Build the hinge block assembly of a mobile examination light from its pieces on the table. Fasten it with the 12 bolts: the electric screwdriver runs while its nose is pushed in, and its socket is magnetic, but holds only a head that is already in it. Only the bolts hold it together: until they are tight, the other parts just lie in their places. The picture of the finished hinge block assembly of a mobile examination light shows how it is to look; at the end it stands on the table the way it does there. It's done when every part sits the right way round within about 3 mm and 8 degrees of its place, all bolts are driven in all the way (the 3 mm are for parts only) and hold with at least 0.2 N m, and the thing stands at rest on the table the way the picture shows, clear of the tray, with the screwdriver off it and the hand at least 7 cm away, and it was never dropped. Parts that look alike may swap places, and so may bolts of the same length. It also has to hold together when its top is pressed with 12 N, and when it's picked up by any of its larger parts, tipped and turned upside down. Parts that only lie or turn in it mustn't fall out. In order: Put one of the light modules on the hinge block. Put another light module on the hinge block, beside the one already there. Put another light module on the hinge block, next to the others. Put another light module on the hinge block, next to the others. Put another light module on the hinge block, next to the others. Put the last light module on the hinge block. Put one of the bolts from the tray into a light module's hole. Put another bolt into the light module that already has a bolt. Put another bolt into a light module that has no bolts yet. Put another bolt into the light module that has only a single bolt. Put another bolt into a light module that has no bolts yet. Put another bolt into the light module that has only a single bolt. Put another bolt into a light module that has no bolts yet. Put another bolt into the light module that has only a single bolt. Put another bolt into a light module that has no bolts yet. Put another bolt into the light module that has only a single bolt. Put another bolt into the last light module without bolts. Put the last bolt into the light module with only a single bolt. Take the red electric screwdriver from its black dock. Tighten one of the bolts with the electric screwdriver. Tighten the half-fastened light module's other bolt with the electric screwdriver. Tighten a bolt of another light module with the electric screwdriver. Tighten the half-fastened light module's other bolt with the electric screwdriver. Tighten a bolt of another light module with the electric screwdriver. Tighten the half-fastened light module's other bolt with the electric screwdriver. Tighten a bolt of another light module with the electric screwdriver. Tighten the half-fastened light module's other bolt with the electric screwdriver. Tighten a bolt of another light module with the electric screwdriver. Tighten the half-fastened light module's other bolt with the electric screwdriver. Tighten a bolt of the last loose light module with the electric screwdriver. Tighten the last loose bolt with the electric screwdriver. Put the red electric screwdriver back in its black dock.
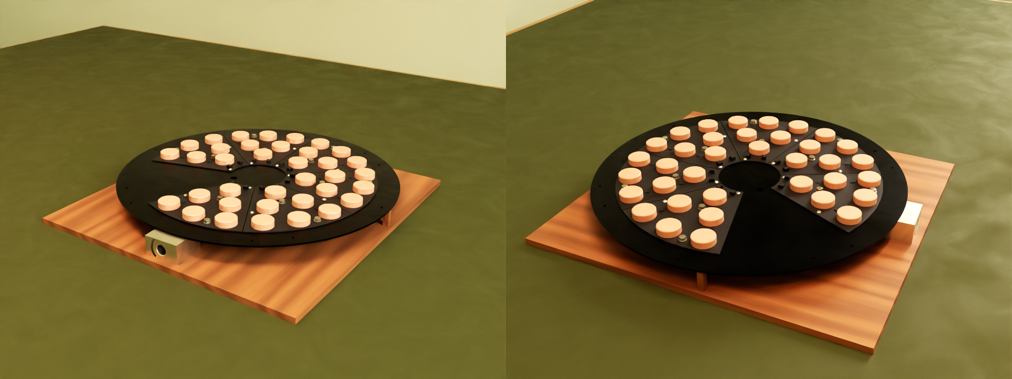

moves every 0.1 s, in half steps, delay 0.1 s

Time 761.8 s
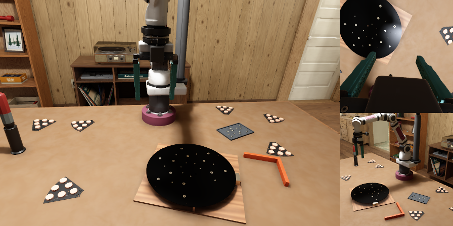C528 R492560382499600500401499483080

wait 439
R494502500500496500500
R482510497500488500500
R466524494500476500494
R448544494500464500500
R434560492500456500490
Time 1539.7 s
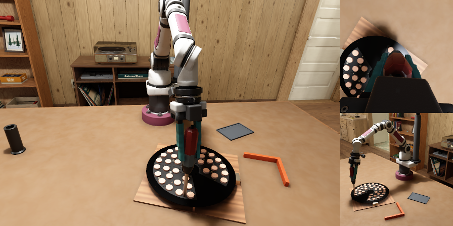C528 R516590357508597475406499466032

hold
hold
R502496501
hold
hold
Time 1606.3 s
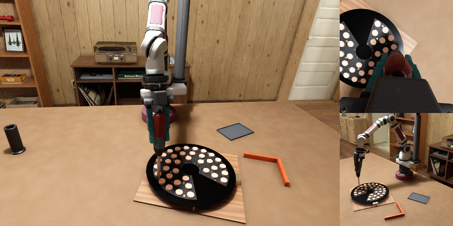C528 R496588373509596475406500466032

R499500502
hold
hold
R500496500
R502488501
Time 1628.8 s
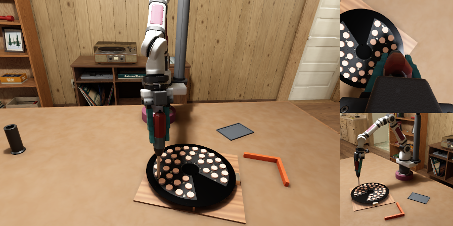C528 R496588373508596475406499467032

hold
hold
hold
hold
hold
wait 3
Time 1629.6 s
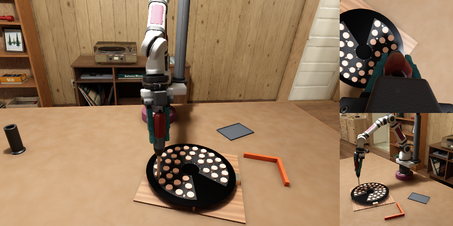C528 R496588373508596475406499467032

hold
hold
hold
hold
hold
R500496500
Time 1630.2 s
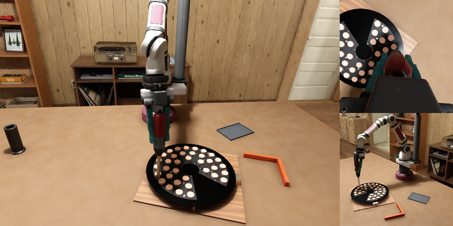C528 R496588373508596475406499467032

R500488500
R505482504
R522484515500502500500
R535490525500504500500
R537494526500504500500
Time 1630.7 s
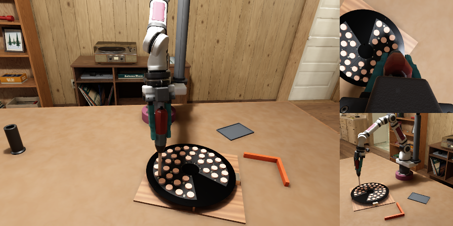C528 R498586374508597475406499467032

R530500521502504501500
hold
R504498502
hold
hold
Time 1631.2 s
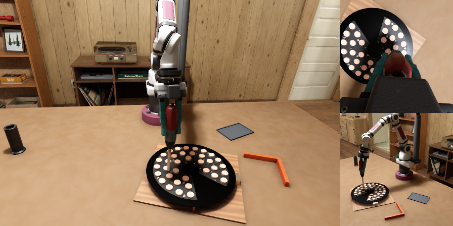C528 R504586379507597475405499470032

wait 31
R502498501
R506502507
R508508512
R507508509
R504506506
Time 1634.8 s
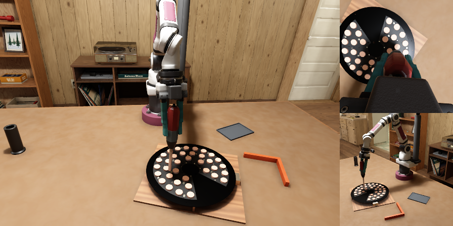C528 R505587380507597475405499470032

R501504503
hold
R499502502
hold
R497500503
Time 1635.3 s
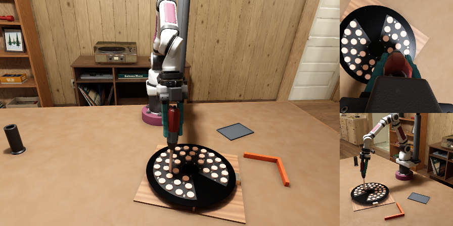C528 R506588381507597475405499470032

hold
R500500500500500500500
R503498499
R505498498
hold
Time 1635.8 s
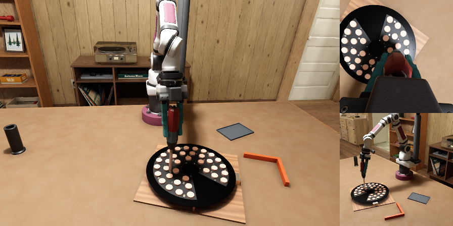C528 R506588381507597475405499470032

R503498497
R502500496
hold
R499502502
R499504502
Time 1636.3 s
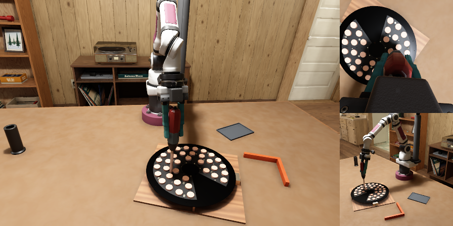C528 R506589380507597475405499470032

R500506500
R501508498
R501508498
hold
R500506500
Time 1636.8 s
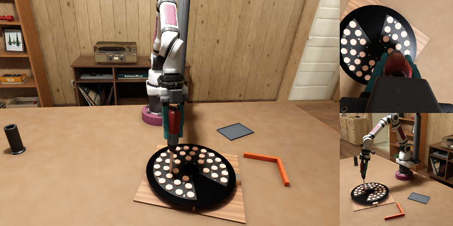C528 R506590380507597476405499470032

hold
hold
hold
R500506500
hold
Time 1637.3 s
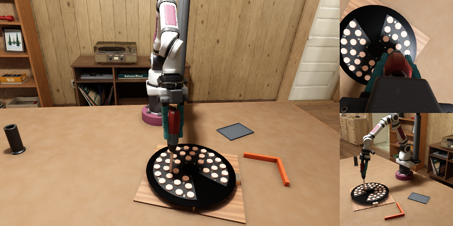C528 R506590380507597475405499470032

R502506501
hold
R500506500
R500506500
hold
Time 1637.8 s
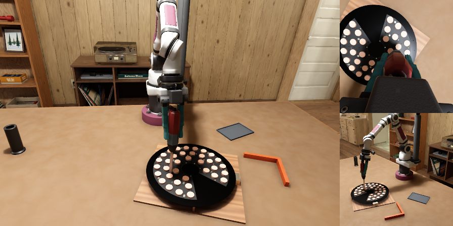C528 R506590380507597475405499470032

hold
hold
hold
R502506501
hold
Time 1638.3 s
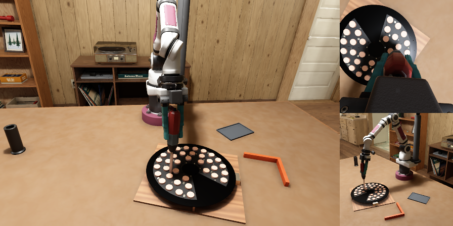C528 R506590380507597475405499470032

hold
R500506500
hold
R501506498
hold
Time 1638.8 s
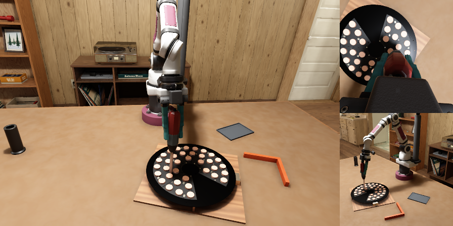C528 R506590380507597475405499470032

hold
R500506500
hold
hold
hold
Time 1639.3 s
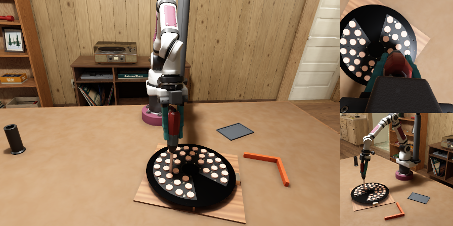C528 R506590380507597475405499469032

hold
hold
hold
hold
hold
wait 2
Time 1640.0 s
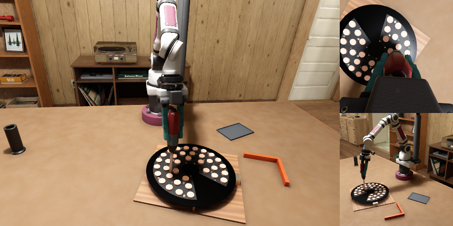C528 R506590380507597475405499470032

R500500500498496499500
R500494500498492499500
R500496500
hold
hold
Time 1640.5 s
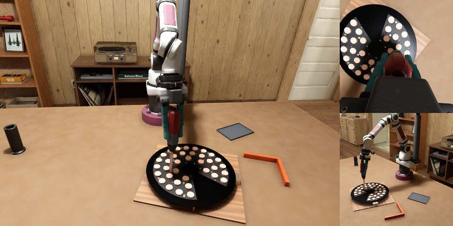C528 R506590380508597475406499466032

hold
hold
hold
hold
hold
R500496500
